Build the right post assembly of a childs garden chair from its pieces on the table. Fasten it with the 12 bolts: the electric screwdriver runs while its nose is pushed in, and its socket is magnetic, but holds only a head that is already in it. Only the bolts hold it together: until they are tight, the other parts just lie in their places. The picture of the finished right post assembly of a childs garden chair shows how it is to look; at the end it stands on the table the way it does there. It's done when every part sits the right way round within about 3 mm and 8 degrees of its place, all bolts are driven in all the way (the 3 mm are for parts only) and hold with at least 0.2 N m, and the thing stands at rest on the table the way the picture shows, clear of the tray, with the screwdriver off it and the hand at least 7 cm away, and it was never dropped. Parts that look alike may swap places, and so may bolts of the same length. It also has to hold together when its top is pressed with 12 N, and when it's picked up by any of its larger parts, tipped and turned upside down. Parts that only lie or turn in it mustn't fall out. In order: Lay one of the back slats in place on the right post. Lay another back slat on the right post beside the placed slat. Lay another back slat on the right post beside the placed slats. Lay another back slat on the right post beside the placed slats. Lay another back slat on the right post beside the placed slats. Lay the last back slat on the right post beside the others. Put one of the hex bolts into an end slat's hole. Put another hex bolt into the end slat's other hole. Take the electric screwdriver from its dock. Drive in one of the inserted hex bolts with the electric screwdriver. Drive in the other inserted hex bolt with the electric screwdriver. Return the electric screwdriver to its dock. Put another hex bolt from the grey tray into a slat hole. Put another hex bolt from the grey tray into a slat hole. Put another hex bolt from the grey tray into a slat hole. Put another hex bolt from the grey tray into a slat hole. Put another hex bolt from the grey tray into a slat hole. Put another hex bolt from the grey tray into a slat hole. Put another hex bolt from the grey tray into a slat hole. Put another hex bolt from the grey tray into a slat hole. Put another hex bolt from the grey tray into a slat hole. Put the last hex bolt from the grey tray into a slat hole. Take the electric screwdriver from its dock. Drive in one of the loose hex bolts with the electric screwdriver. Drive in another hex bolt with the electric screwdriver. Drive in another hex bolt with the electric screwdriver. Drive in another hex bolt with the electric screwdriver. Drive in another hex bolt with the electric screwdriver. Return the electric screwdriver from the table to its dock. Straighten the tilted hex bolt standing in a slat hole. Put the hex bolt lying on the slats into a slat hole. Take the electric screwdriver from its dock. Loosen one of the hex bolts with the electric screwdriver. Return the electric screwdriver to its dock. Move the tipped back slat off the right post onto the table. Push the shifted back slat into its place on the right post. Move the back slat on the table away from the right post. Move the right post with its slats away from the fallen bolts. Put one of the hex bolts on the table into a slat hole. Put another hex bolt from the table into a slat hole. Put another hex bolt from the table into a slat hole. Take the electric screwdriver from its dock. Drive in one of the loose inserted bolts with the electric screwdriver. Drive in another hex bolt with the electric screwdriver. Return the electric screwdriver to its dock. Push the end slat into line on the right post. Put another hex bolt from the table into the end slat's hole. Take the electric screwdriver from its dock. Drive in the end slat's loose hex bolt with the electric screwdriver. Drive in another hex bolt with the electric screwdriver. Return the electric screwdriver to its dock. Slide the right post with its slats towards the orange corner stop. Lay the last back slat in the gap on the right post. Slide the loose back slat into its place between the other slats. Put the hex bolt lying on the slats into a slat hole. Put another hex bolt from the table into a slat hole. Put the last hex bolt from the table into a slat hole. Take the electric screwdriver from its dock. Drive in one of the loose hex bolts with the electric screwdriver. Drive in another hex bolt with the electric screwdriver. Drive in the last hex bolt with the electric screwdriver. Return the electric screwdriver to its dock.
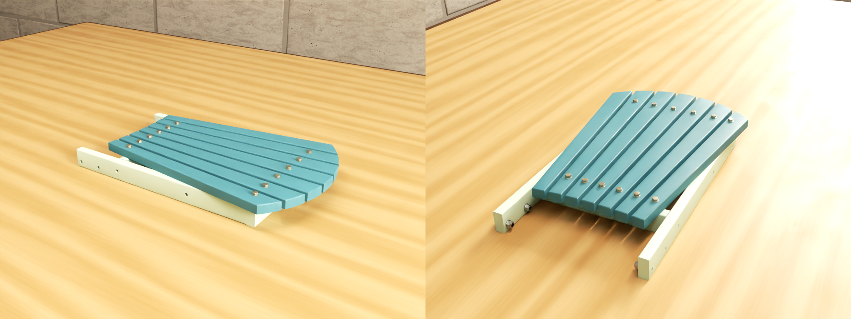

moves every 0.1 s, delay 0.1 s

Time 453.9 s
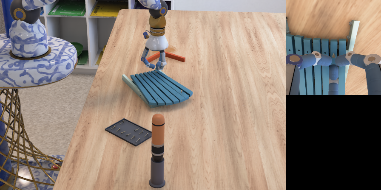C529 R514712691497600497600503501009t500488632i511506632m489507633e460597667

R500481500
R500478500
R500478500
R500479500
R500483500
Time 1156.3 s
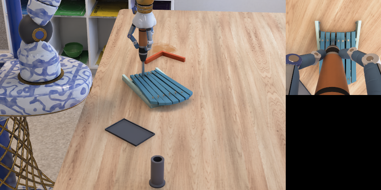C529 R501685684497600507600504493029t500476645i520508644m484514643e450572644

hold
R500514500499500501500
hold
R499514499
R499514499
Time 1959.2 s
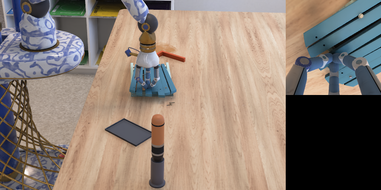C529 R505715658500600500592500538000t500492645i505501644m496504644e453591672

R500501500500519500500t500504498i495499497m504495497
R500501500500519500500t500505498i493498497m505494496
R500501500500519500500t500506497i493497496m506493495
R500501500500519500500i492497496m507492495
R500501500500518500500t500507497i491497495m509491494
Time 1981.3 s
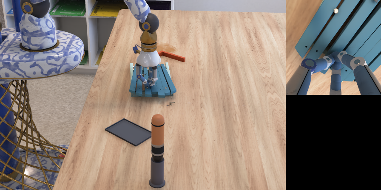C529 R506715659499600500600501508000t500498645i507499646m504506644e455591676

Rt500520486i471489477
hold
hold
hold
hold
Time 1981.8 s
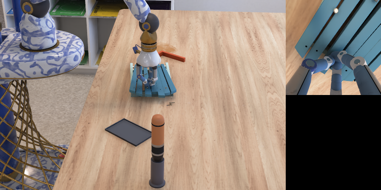C529 R506715659499600500600501508000t500499645i507498645m505506643e455591676

hold
hold
Rm518481480
hold
hold
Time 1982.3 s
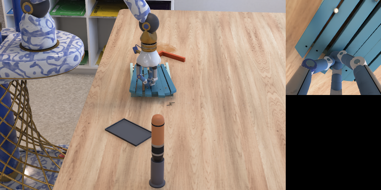C529 R506715659499600500600501508000t500499645i507498645m506506643e455591676

hold
hold
hold
Ri471490478
hold
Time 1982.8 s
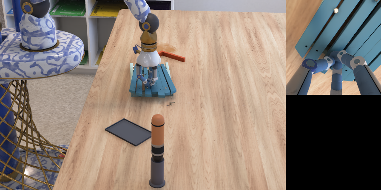C529 R506715659499600500600501508000t500499645i507497645m506506643e455591676

hold
hold
Rt500518487m516481481
hold
Rt500519487m517481481
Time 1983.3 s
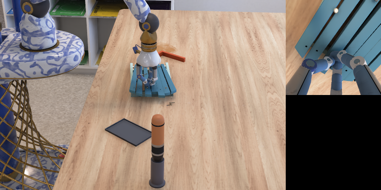C529 R506715659499600500600501508000t500499645i508497645m506506643e455591676

hold
hold
Rt500518488i471491479m516481482
Ri472491479m515482482
Rt500517488i472492480m514482483
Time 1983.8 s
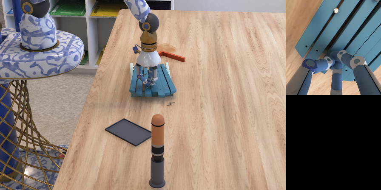C529 R506715659499600500600501508000t500500645i508497645m507506643e455591676

R500499499i473492481m514482484
Ri472492480m514482483
R500498500
R500498500
Rm515482483
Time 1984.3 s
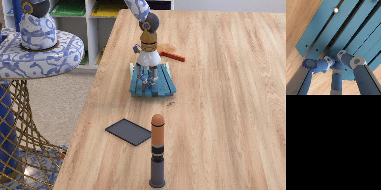C529 R506714659499600500600501508000t500499645i508497645m507506643e455591676

R500499500
R500498500
hold
R500499500
R500499500
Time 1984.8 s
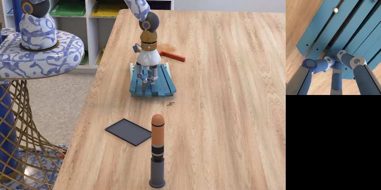C529 R506714659499600500600501508000t500499645i508497645m507506643e454591676

hold
hold
hold
hold
hold
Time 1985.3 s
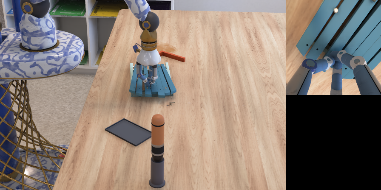C529 R506714659499600500600501508000t500499645i508497645m507506643e454590676

hold
hold
hold
hold
hold
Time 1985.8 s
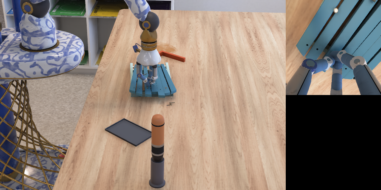C529 R506714659499600500600501508000t500499645i508497645m507506643e454590676

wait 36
R500499500
R500497500
R500496500
R499496500
R500496500
R500495500
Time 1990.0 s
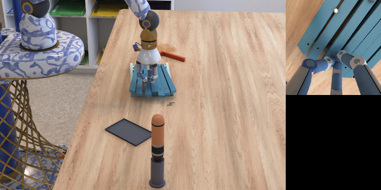C529 R506712659499600500600501508000t500499645i508497645m507506643e454590676

R500494500
R500494500
R500496500
R500497500
hold
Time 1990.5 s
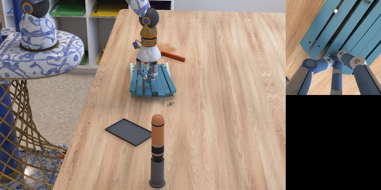C529 R506710659499600500600501508000t500499645i508497645m507506643e452588677

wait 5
Rt500516489i474492481m515484484
Rt500507494i482497489m506490492
Rt500494499i496505497m491498500
Rt500486502i505510501m482504504
Ri505510502m482504505
Rm486502504
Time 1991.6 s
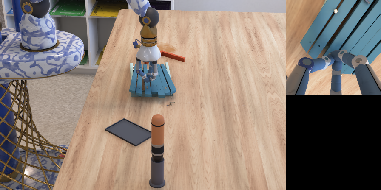C529 R506709659499600500600501508003t500490645i511502645m497507644e452588677

Ri502504501m493500502
Rm497499500
Rt500496500i503503500m496501500
Rt500493500i506504500m494503500
hold
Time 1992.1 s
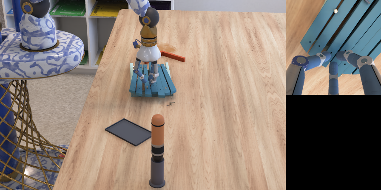C529 R506709659499600500600501508017t500483647i514508647m486508646e452588677

Rm496502500
hold
hold
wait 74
R500497500
R500491500
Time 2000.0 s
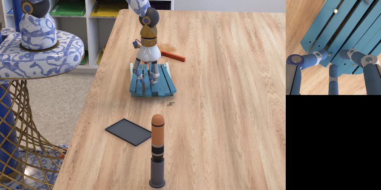C529 R506709659499600500600501508028t500478647i519511647m481511647e452588677

R499486504500502500500
R499483512500506500500
R498483521500511500500
R497486530500517500500
R497490534500521500500
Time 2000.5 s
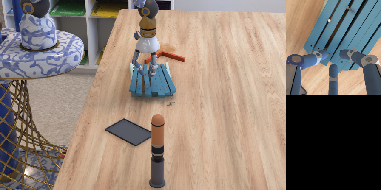C529 R505702665500600500600500496028t500478647i519511647m481511647e449584681

R498492534500521500500
R498494531501519501500
R498495526501517501500
R498495522500514500500
R499495518500511500500
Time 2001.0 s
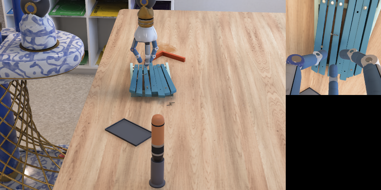C529 R503698682499600500592501461028t500478647i519511647m481511647e445579693

R499496513500508500500
R500499506
R500500502
hold
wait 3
R500500500500501500500t500497501i503501501m497501501
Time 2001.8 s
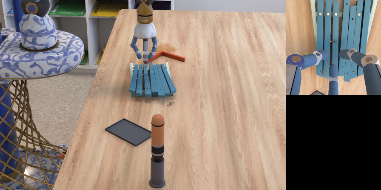C529 R502697685499600500589501454028t500478647i519511647m481511647e445578695

Rt500482505i515508505m485509505
Rt500461505i533519505m467519505
Rt500452500i541524500m460524500
Rt500461496i537522495m463522495
Rt500477495
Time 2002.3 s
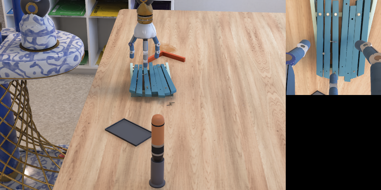C529 R502697685499600500589501454111t500434651i554531652m446531651e445578695

Rt500488496
hold
hold
Rt500499500m499500500
Rt500501501
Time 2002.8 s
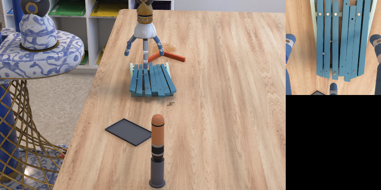C529 R502697685499600500589501454142t500416646i570541647m429541647e445578695

hold
hold
Rt500501500
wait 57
Rt500502500i499499500m502499500
R499502500500507500500t500505500i496498500m504497500
R499504501500516500500t500506500i495497500m506497500
R499505501500521500500t500510500i491495500m509495500
R499506501500521500500t500504501i495497502m505497502
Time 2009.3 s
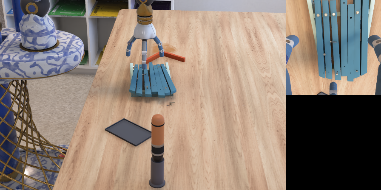C529 R502698685499600500583501444138t500423647i567539647m433538647e445579696

R499506501500521500500t500511502i485491503m515491503
R499505501500521500500t500515502i480488503m520488503
R499505501500521500500t500520501i474485500m526485500
R499506501500521499500t500518499i477487497m523487497
R499506502500521500500t500517497i481489495m519489495
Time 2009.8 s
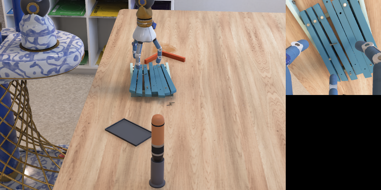C529 R502702686499600501553501415081t500446649i540523650m461523650e447580700

R499505501500521500500t500521494i481489491m519489491
R500505501500521500500t500519494i485491492m515491492
R499505501500521500500t500516495i489494494m511494494
R499505501500521500500t500512494i491495492m509495492
R499506500500521500500t500495497i507504493m493504493
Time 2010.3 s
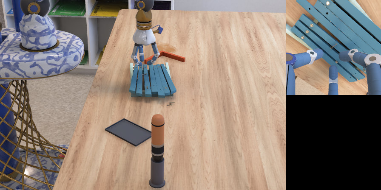C529 R501704687499600501517501401025t500474642i515509639m485509639e449582703

R500506501500521500500t500494492i512507494m488507494
R499505501500522500500t500493496i507504498m493504498
R499505501500521499500t500496496
R499506501500521499500t500503498i496497500m504498500
R499506501500521500500t500509498i495497500m505497500
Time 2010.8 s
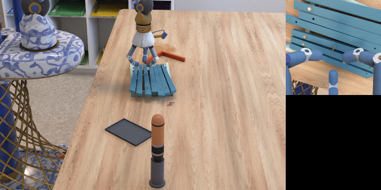C529 R501708687500600501478501402038t500468634i521512633m479512633e451584706

R499505501500521500500t500510499i494496500m506496500
R499505501500521500500t500509499
R499505501500520500500t500510500i495497500m505497500
R500504501500513500500t500503499i499500499m501500499
R500501500t500501498i493497497m507497497
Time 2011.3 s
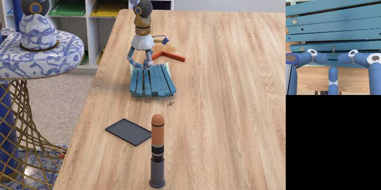C529 R500710688500600501446501416018t500482633i515508633m485508633e452586709

Rt500505495i487493491m513493491
Rt500511492i482489486m518489486
Rt500511493i485491488m515491488
Rt500507497i489495493m510496493
Rt500504499i492498496m508498496
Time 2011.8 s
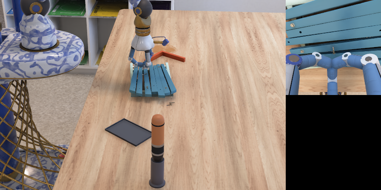C529 R500711688501600501443501418000t500490628i506501628m494501628e453586710

Rt500497505i505505505m495505505
hold
hold
hold
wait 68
R500502500500499500500
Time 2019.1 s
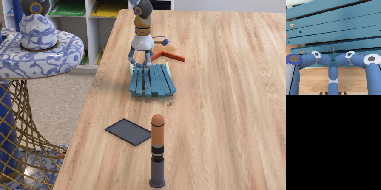C529 R500711688501600501443501418009t500487633i511506632m489506632e453586710

R501507499500496500500
R502511499500494500500
R502512499500495500500
R501510499500496500500
R500508499
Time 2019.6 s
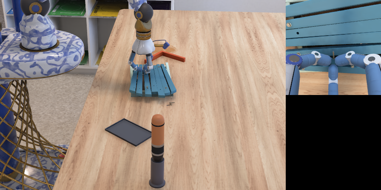C529 R501715687500600501450501414009t500487633i511506632m489506632e456589708

R500506500
hold
hold
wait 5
R500501499
hold
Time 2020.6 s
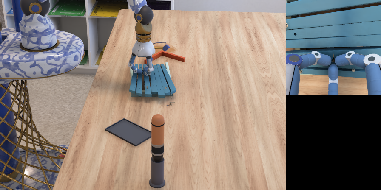C529 R501717687500600501450501413009t500487633i511506632m489506632e457589708

R500501500
hold
R500501500
R500501500
R500501500
R500501500
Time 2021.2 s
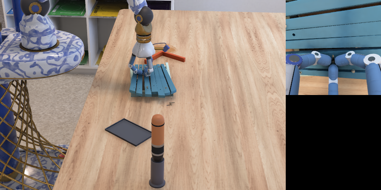C529 R501718687500600501450501413009t500487633i511506632m489506632e457590708

hold
R500501500
hold
hold
R500501499
hold
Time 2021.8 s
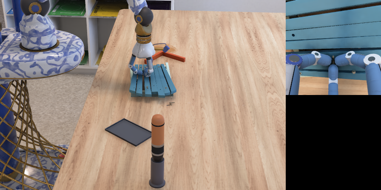C529 R501718687500600501450501413009t500487633i511506632m489506632e457590708

R500501500
hold
hold
R500501500
Ri501501500
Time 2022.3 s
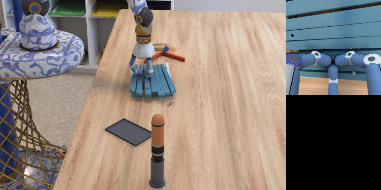C529 R501719687500600501450501413009t500487633i511506632m489506632e458591708

R500500500
hold
hold
hold
hold
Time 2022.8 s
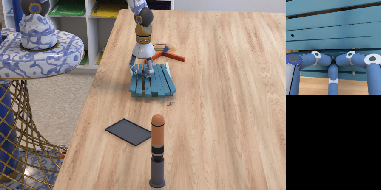C529 R501719687500600501450501413010t500487633i511507632m489506632e458591708

hold
hold
hold
hold
hold
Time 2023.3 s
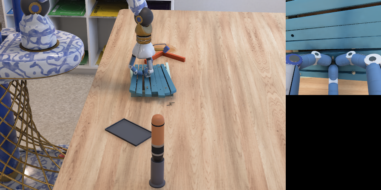C529 R501719687500600501450501413010t500487633i511507632m489506632e458591708

hold
hold
hold
hold
hold
hold
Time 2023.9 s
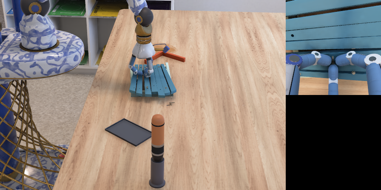C529 R501719687500600501450501413010t500487633i511507632m489506632e458591708

hold
hold
hold
hold
hold
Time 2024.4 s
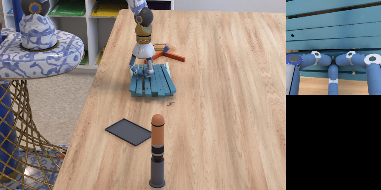C529 R501719687500600501450501413010t500487633i511507632m489506632e458591708

hold
R500500501
R499499501499500500500
R498499501
hold
